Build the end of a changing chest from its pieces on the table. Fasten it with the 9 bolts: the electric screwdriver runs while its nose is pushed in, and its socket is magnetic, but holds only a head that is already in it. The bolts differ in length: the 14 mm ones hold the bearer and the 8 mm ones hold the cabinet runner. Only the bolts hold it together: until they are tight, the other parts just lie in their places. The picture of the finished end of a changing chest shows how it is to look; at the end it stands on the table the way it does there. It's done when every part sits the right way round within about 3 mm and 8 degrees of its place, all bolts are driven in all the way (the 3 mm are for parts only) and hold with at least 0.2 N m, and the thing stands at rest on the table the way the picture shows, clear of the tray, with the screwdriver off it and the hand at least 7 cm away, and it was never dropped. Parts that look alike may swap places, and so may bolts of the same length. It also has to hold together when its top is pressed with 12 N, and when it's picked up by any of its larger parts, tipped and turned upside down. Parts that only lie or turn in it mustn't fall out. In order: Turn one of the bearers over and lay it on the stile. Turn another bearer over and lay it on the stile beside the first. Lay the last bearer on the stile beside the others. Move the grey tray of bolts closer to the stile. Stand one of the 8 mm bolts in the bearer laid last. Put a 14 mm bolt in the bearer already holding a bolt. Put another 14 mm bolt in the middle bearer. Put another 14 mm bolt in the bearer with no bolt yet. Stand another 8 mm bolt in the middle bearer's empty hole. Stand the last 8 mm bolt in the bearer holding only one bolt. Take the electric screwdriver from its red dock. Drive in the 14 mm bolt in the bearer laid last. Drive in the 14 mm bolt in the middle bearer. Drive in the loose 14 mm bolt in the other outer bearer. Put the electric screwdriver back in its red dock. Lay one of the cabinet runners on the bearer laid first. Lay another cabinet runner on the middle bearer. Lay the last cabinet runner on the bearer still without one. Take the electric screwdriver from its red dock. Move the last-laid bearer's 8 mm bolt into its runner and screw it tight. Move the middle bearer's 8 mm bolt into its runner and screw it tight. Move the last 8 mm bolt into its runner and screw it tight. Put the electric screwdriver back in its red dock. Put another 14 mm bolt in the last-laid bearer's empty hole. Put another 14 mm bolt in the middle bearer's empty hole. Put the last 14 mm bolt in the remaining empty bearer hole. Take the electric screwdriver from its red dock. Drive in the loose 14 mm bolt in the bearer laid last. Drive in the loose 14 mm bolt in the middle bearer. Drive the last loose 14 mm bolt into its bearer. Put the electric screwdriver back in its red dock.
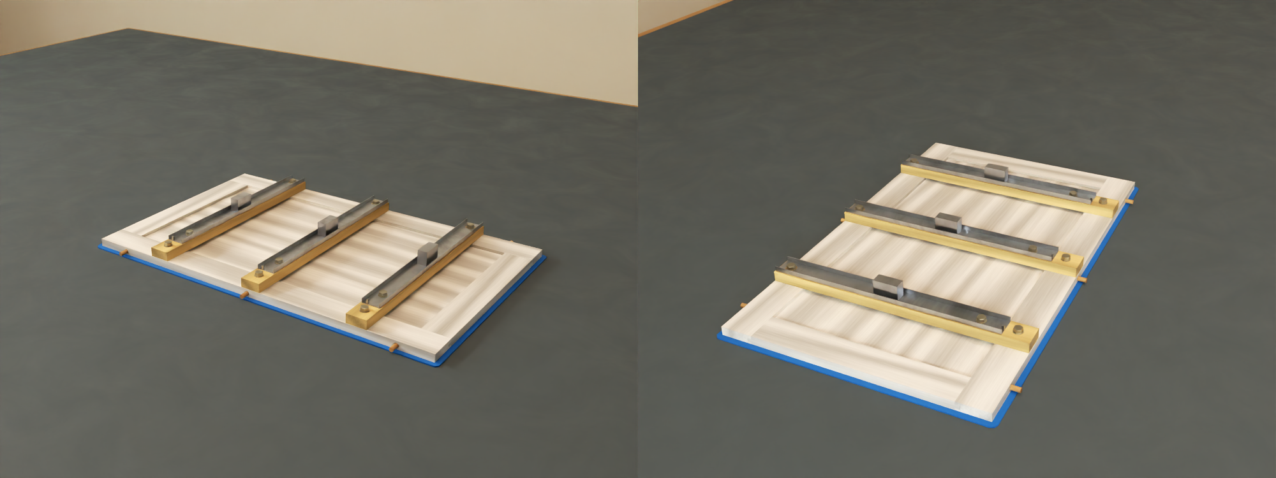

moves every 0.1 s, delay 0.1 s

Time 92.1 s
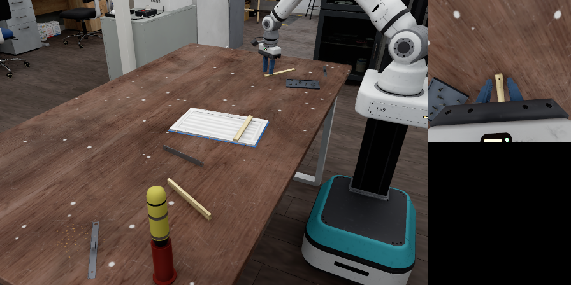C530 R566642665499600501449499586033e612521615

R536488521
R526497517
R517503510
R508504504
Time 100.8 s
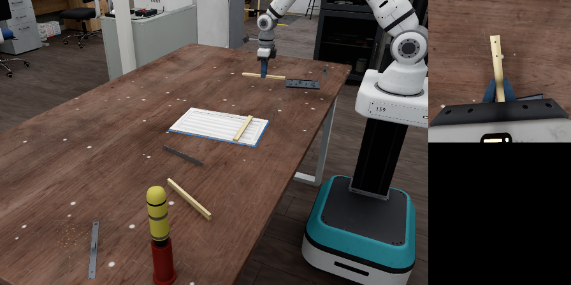C530 R553634623501600501536499593016e608508592

R474500450499524500500
R474499452500524500500
R474499452500525500500
R474499451500525501500
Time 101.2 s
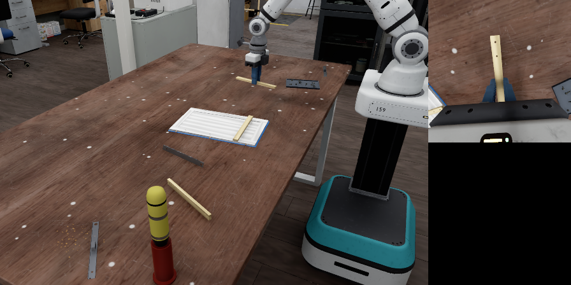C530 R542634603501600501565499576016e602508581

R474500451500524501500
R474500450500524500500
R473501450500525500500
R472502450500526500500
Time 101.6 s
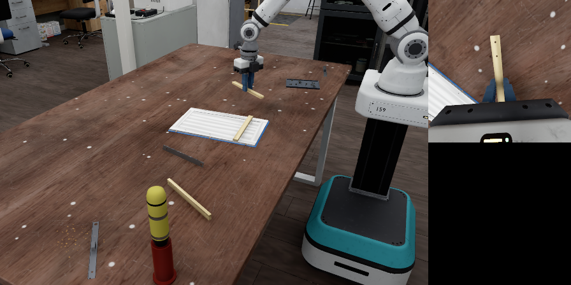C530 R532634583501600501587499549016e597509570

R471503452500526501500
R471503453500526501500
R472504453500526501500
R472505452500526501500
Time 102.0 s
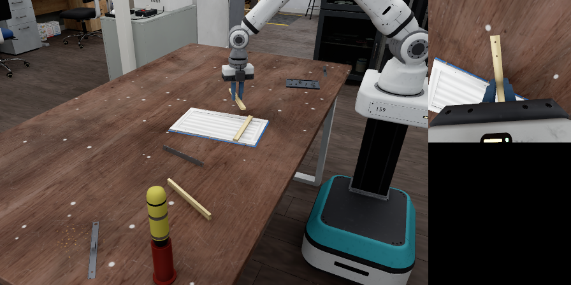C530 R520635563501600501599499515016e591515560

R471507454500526501500
R471509458499525501500
R475511464499523500500
R480512469500519500500
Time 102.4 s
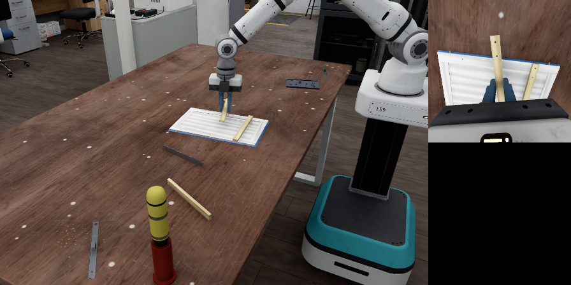C530 R508638545500600500598500479016e584523550

R487513478500513501500
R492512487500507501500
R497507495
hold
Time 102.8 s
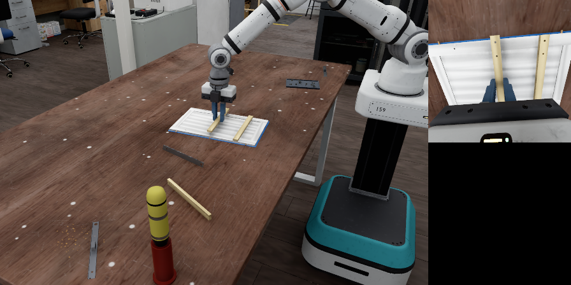C530 R503643537500600500593500463016e580531545

R500500500
hold
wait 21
R500500500500501500500
R501501498
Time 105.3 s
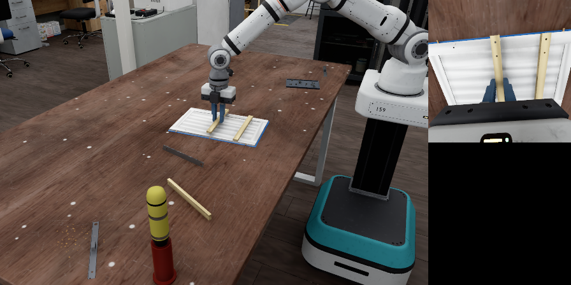C530 R503643537500600500593500463016e579532545

R502503497
R502504497
R500504499
hold
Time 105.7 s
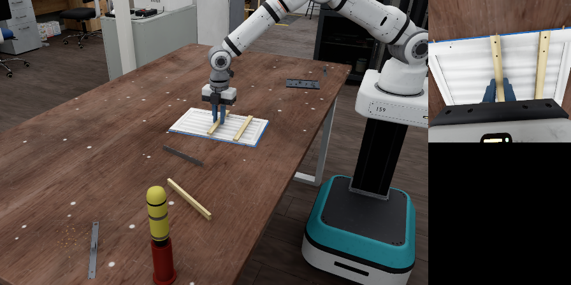C530 R503644536500600500593500462016e579532544

R500501500
hold
R500501500
R500502500
R501502500
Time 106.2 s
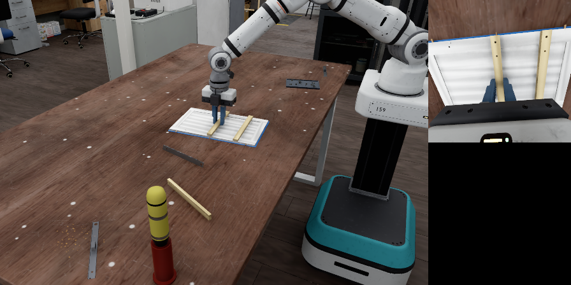C530 R503645536500600500593500462016e579533544

R501502500
hold
hold
hold
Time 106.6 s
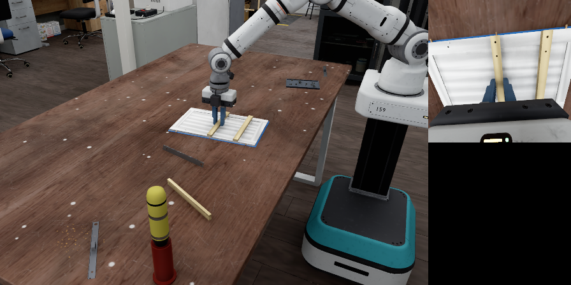C530 R504646536500600500593500463016e579533544

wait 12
R500500499500501500518
hold
hold
hold
hold
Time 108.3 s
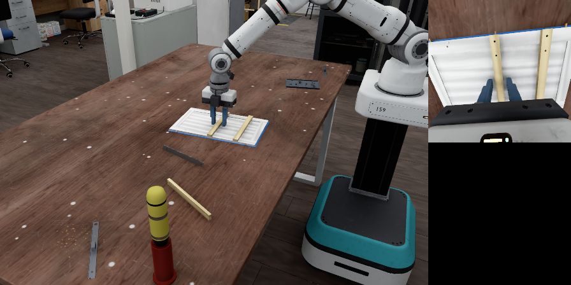C530 R504646535500600500592500462033e579533544

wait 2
R500494501
R500484501
R500473500
R500465500
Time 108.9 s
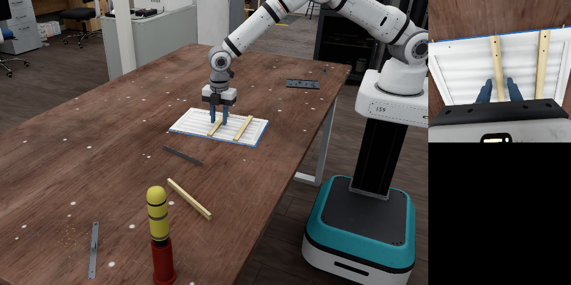C530 R504643536500600500592500462034e580531544

R499467500
R498474501
R499485501
hold
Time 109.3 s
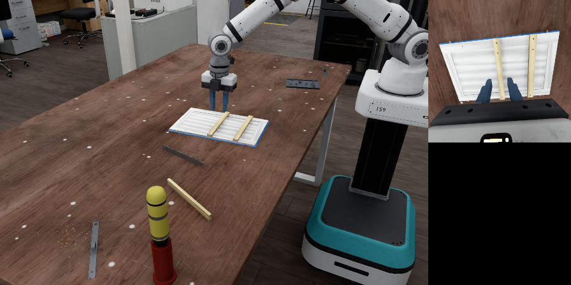C530 R503631536500600500592500462034e583525544

hold
hold
hold
hold
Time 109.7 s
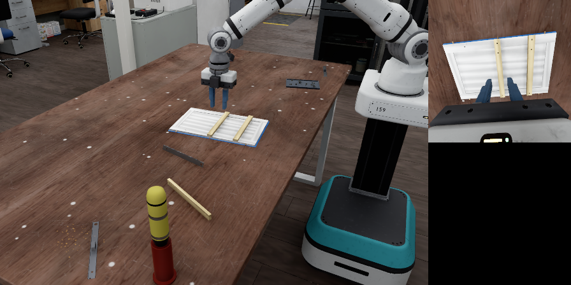C530 R503629536500600500592500462034e584524545

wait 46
B502500500
B509500500
B518500499
R499500500 B527500498
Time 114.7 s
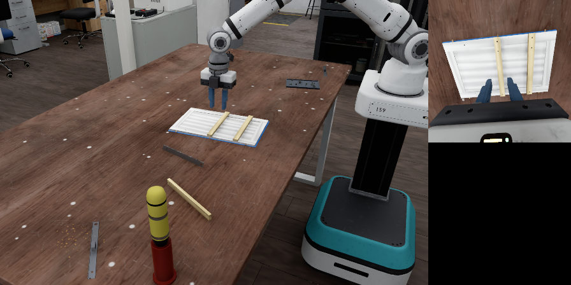C530 R502629534500600500592500462034e583524543

R499500501 B535500497
R499500502 B542500496
R499501502 B547500495
R499500503 B550499494
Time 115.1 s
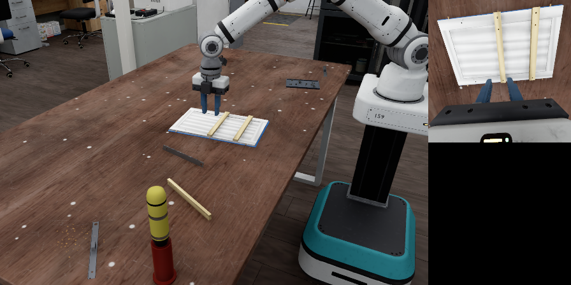C530 R495629521500600500592500462034e577525532

R500500503500501500500 B551499493
R500500503 B549499495
R500500499 B545499496
R500499499 B540499497
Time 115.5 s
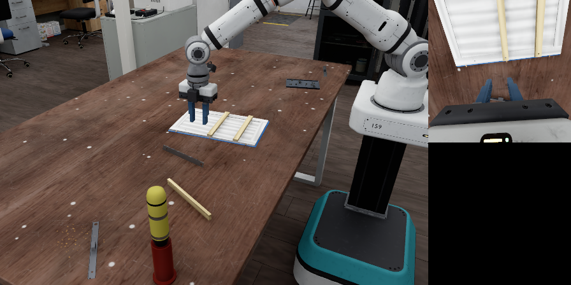C530 R486630506500600500592500460034e568525515

R500499499500499500500 B533498498
R500500498 B523498500
R501499497 B513498503
R501498496
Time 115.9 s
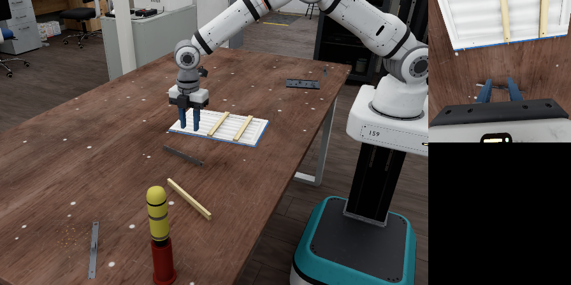C530 R480630497500600500591500460034e561525504

R500499496500499500500
R500500498
R500500499
hold
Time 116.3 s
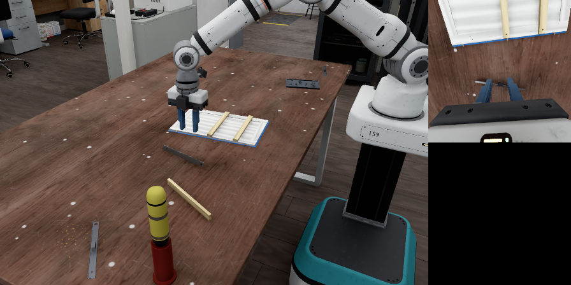C530 R480629495500600500592500460034e561525502

hold
hold
R500500501
hold
hold
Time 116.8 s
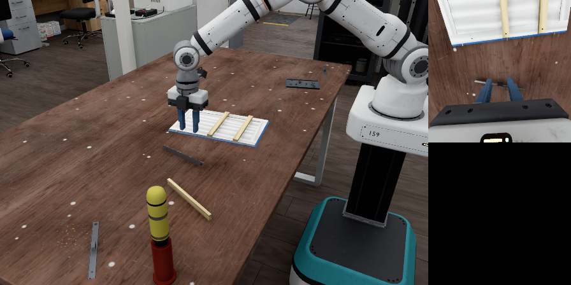C530 R480629495500600500592500460034e561525502

B500500500
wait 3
R500499498500499500500
R500495492500496500500
R500493482500491500500
R501494469500485500500
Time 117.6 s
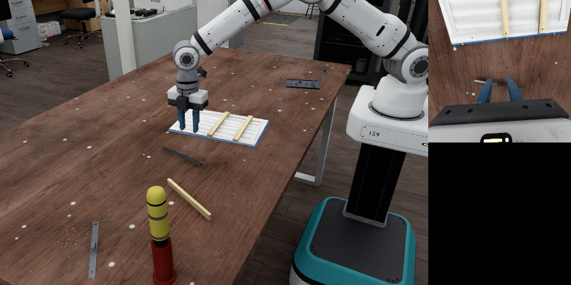C530 R480629494500600500593500462034e561525501

R502497459500480500500
R502499452500476500500
R502500450500474500500
R502501449499474500500
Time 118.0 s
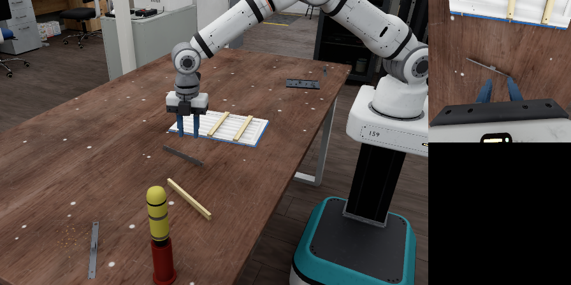C530 R480627481500600501599500483034e562525494

R503501449499475499500
R503501450500475499500
R502502450500475500500
R502504450499476500500
